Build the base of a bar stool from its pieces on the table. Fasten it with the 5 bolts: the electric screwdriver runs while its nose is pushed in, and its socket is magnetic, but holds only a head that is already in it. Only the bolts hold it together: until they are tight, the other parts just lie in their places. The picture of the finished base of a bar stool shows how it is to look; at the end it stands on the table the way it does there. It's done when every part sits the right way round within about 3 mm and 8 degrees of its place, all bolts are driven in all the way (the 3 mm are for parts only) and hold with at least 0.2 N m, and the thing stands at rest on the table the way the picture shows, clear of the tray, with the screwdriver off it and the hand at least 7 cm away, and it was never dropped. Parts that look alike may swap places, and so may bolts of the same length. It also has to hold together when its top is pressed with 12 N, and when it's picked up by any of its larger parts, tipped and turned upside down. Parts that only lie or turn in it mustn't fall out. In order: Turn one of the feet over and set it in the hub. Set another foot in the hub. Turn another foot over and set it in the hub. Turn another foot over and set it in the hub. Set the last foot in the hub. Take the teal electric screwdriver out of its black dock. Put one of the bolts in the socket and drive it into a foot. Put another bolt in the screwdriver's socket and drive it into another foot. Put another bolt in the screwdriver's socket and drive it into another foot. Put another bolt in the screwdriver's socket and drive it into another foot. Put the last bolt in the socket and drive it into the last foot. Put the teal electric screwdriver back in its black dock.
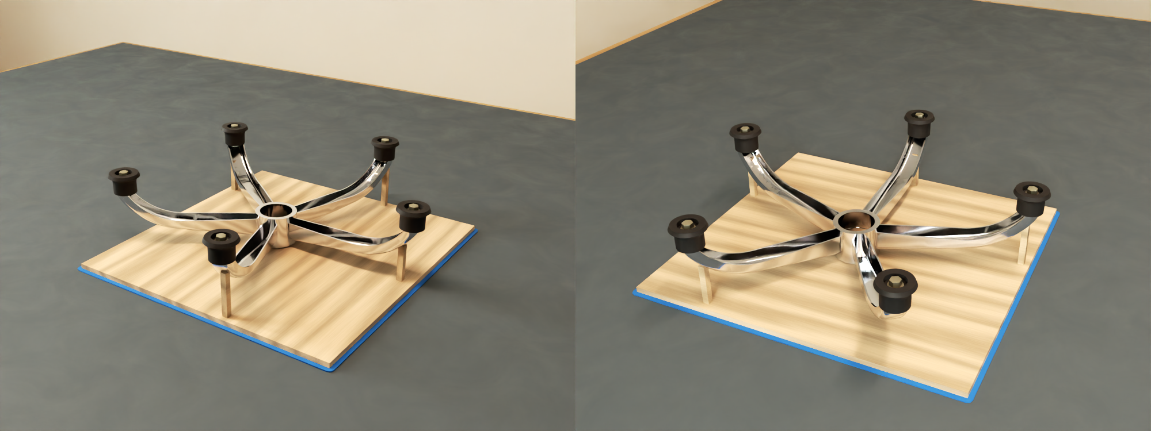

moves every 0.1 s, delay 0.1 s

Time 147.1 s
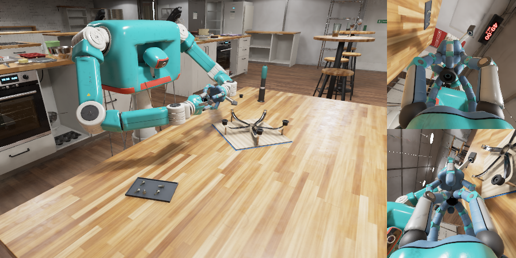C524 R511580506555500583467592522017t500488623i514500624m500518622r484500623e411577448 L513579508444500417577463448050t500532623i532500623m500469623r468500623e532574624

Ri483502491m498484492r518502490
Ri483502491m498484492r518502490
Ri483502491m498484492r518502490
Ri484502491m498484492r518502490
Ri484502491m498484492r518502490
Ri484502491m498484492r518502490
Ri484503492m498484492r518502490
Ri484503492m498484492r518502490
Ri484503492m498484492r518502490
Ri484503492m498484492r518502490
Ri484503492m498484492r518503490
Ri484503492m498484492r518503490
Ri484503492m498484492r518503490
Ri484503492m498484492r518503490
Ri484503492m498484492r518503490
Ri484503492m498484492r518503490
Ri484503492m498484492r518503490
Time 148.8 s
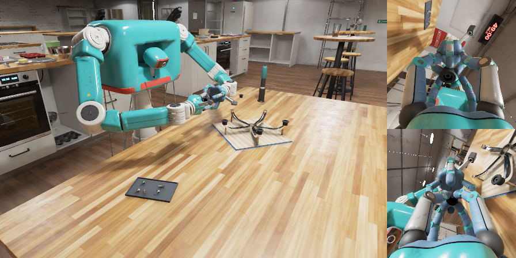C524 R511580506555500583467592522017t500488623i514500624m500518622r484500623e411577448 L513579508444500417577463448050t500532623i532500623m500469623r468500623e532574624

Ri484503492m498484492r518503490
Ri484503492m498484492r518503490
Ri484503492m498484492r518503490
Ri484503492m498484492r518503490
Ri484503492m498484492r518503490
Ri484503492m498484492r518503490
Ri484503492m498484492r518503490
Ri484503492m498484492r518503490
Ri484503492m498484492r518503490
Ri484503492m498484492r518503490
Ri484503492m498484492r518503490
Ri484503492m498484492r518503490
Ri484503492m498484492r518503490
Ri484503492m498484492r518503490
Ri484503492m498484492r518503490
Ri484503492m498484492r518503490
Ri484503492m498484492r518503490
Ri484503492m498484492r518503490
Ri484503492m498484492r518503490
Ri484503492m498484492r518503490
Ri484503492m498484492r518503490
Ri484503492m498484492r518503490
Ri484503492m498484492r518503490
Ri484503492m498484492r518503490
Ri484503492m498484492r518503490
Ri484503492m498484492r518503490
Ri484503492m498484492r518503490
Ri484503492m498484492r518503490
Ri484503492m498484492r518503490
Rt500509495i484503492m498484492r518503490
Ri484503492m498484492r518503490 L500499501
Ri484503492m498484492r518503490 L501501503
Ri484503492m498484492r518503490 L501502505
Ri484503492m498484492r518503490 L501501505
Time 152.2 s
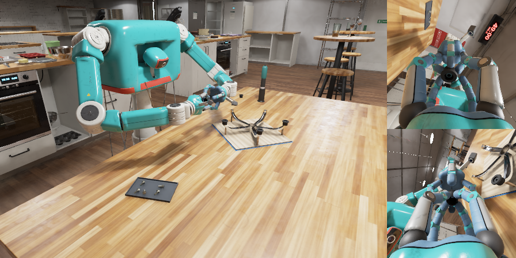C524 R511580506555500583467592522017t500487623i514500624m500518622r484500623e411577448 L514580509444500417577463448050t500532623i532500623m500469623r468500623e531574625

Ri484503492m498484492r518503490 L500500503
Ri484503492m498484492r518503490 L500500502
Ri484503492m498484492r518503490
Ri484503492m498484492r518503490
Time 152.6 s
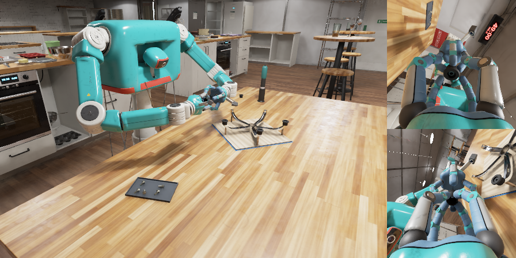C524 R511580506555500583467592522017t500487623i514500624m500518622r484500623e411577448 L514581510444500417577463448050t500532623i532500623m500469623r468500623e531574626

Ri484503492m498484492r518503490 Lt500495500i495500500m500505500r506500500
Ri484503492m498484492r518503490
Ri484503492m498484492r518503490 Lt500495500i495500500m500505500
Ri484503492m498484492r518503490 Lt500495500i495500500m500505500r506500500
Ri484503492m498484492r518503490 Lt500495500i495500500m500505500r506500500
